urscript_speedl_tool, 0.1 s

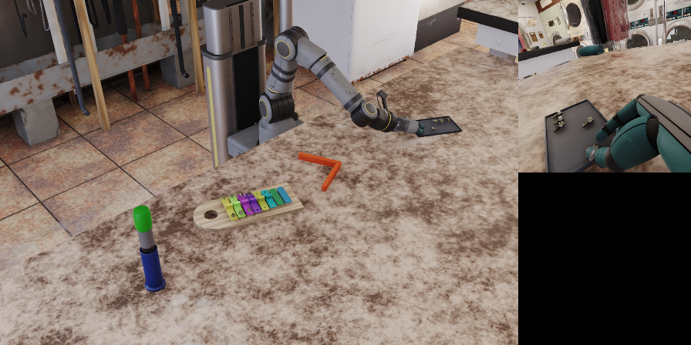R 474 948 1567, 51 54 67, 80 0 -61, 4, tips 13 27 105, 13 51 106, 5 36 62. Base. Camera 967, -2 58 82, 100 3 0

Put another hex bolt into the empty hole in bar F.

speedl(in_tool([-0.005, 0.015, 0.001, 0.37, 0.00, -0.24]), a=5)
rq_move(241)
set_thumb([0.000, 0.000, 0.000])
set_index([0.000, 0.000, 0.000])
set_middle([0.000, 0.000, 0.000])
set_base([0.000, 0.000, 0.00])
